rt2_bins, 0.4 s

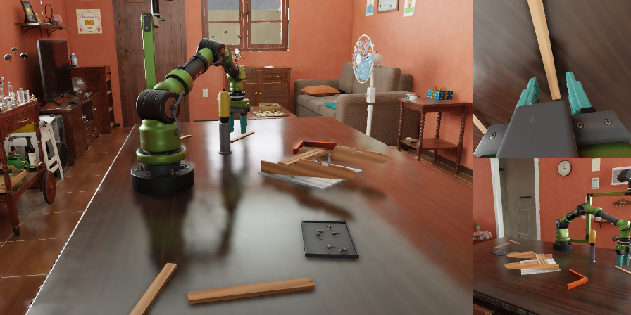R 270 510 40, 0 0 -100, 81 -59 0, 46. Camera 73 -1130 382, 11 96 -27, 99 -12 -2

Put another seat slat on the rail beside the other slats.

0 127 128 127 128 128 128 158
